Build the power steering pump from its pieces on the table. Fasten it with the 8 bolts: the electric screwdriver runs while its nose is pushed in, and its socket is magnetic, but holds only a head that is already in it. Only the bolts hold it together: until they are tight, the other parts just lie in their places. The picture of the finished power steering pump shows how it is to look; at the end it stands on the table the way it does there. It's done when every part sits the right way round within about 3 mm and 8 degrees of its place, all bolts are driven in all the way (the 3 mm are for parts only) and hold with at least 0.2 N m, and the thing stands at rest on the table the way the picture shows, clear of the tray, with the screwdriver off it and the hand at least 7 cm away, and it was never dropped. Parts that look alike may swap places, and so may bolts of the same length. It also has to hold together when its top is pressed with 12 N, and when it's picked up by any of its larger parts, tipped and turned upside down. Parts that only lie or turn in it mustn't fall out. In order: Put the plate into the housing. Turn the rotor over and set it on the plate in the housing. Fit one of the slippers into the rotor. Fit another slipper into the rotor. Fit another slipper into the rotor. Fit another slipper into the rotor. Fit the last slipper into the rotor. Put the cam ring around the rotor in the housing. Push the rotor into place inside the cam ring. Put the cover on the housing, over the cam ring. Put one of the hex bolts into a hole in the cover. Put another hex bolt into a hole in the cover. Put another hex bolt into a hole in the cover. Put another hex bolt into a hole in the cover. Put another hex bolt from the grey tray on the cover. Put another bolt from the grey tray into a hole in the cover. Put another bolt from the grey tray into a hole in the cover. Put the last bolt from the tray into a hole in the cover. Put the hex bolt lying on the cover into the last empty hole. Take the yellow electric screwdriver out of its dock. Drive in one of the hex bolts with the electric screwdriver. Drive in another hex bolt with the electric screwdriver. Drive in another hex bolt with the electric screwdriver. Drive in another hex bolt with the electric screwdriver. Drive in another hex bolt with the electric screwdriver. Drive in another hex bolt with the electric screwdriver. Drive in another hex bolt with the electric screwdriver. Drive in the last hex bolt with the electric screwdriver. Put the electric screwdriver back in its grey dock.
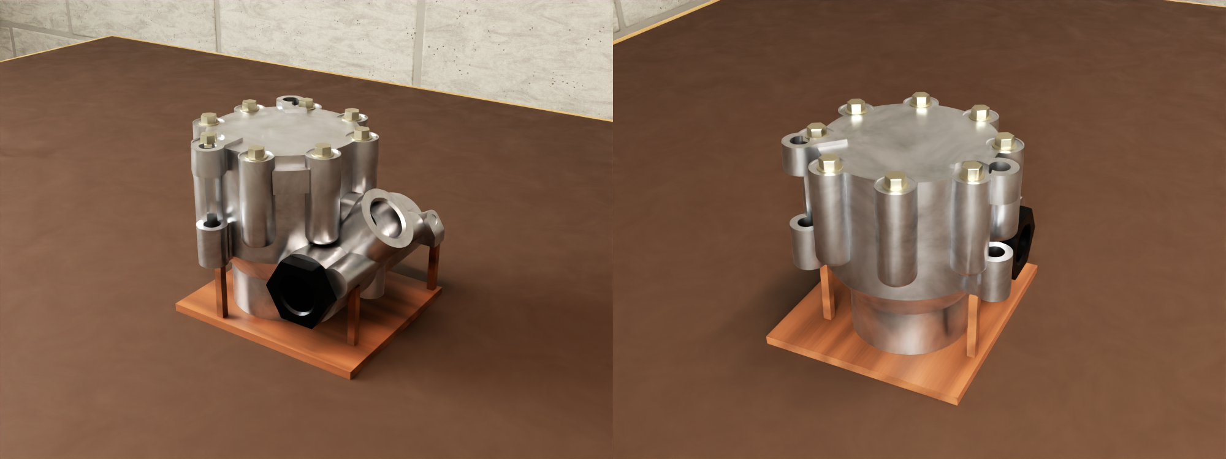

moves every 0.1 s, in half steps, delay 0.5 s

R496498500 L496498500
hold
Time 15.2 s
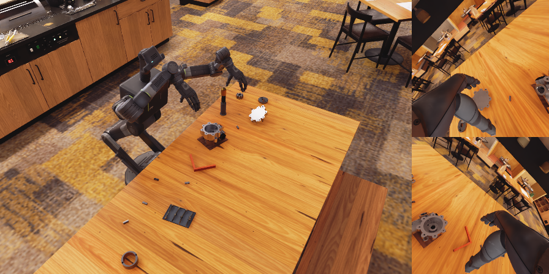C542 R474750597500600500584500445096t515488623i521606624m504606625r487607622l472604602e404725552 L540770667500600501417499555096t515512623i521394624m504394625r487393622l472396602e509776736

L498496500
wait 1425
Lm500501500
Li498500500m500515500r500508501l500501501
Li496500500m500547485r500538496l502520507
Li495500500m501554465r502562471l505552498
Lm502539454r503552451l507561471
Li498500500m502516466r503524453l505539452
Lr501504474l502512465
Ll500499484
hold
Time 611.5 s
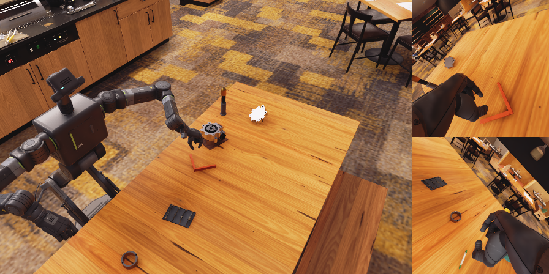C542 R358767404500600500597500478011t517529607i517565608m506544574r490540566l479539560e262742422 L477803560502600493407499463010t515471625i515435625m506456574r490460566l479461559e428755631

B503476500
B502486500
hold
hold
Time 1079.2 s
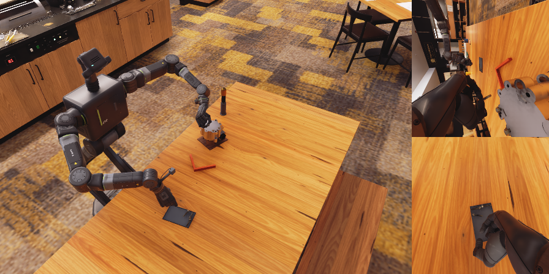C542 R453818489508584554555541428005t518532607i518562608m507543574r490540566l479539560e355765476 L498799604555567450568499573000t518464606i520449608m507455563r490457556l478458551e439744697

R517508479469484475500
R515514479471484477500
R517518479473486477500
R521536485477490481500
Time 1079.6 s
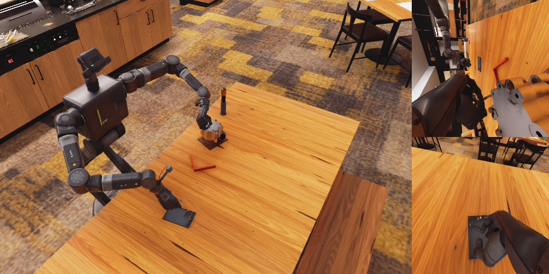C542 R457821484517591537567516428005t518532607i518562608m507543574r490540566l479539560e353767474 L498802604555567450568499573000t518464606i520449608m507455563r490457556l478458551e439745697

R522554497485492487500
R522556503492496494500
R516542503
R510522502
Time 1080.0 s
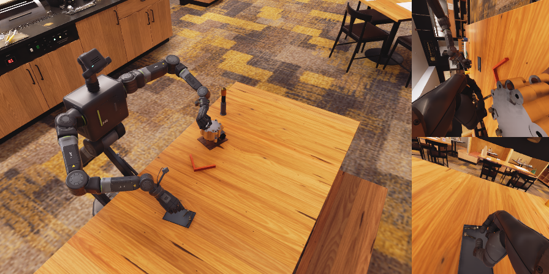C542 R461823479529594520575491434005t518532607i518562608m507543574r490540566l479539560e350770475 L498802604555567450568499573000t518464606i520449608m507455563r490457556l478458551e440744697

R502508502
R498498500
hold
hold
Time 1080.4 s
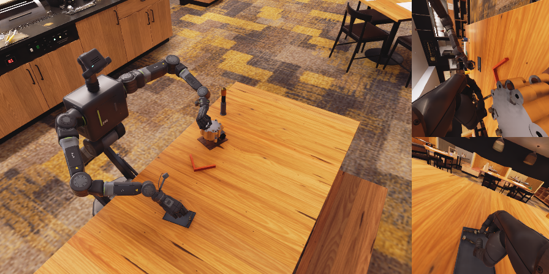C542 R466833478535593513577479440005t518532607i518562608m507543574r490540566l479539560e353776479 L498802604555567450568499573000t518464606i520449608m507455563r490457556l478458551e440744697

hold
hold
hold
hold
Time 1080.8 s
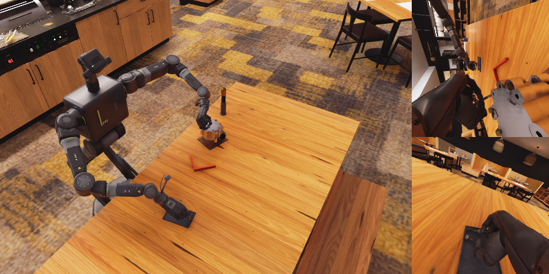C542 R467835479535593513577479439005t518532607i518562608m507543574r490540566l479539560e354777480 L498802604555567450568499573000t518464606i520449608m507455563r490457556l478458551e440744697

hold
hold
hold
hold
hold
hold
hold
Lt501496498
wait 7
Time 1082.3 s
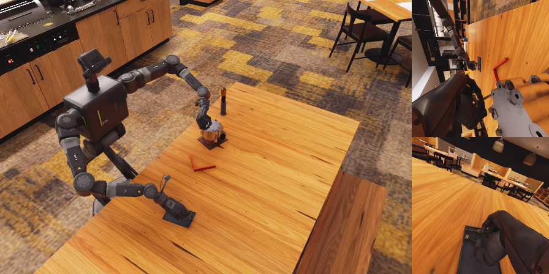C542 R467835479535593513577479439005t518532607i518562608m507543574r490540566l479539560e354777480 L498802604555567450568499573000t519464606i520449608m507455563r490457556l478458551e440744697

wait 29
Li500505497
hold
hold
Li501504497
hold
hold
L496498498490500494500
L492500498481500483500
